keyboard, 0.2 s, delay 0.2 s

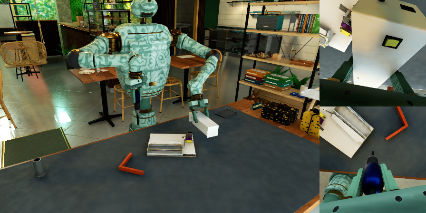R -126 436 1134, 0 100 0, -64 0 -77, 35. L 252 605 1221, 19 86 -47, 93 -1 36, 70. Base. Camera 1505, 0 39 92, 100 0 0

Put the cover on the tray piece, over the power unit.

R> x10 L> x10
